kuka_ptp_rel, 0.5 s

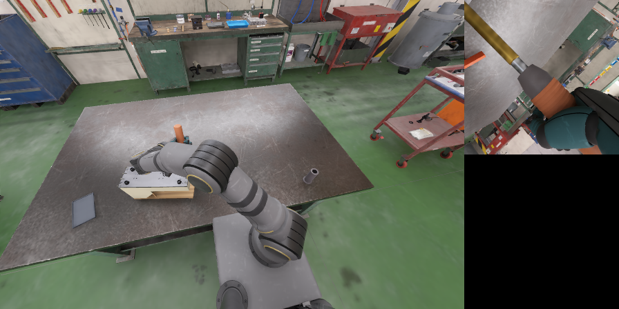R joints -51 40 2 87 -75 83 32, 472 218 1054, 20 -96 -19, 94 24 -24, 0, tips 30 55 86, 16 30 60, 5 29 59. Torso joints 586. Base. Camera 12 146 1549, 58 -12 -80, -20 -98 0

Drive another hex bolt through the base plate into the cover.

PTP_REL {A1 -0.03, A2 0.31, A3 -0.06, A4 0.58, A5 -0.10, A6 -0.28, A7 0.86}
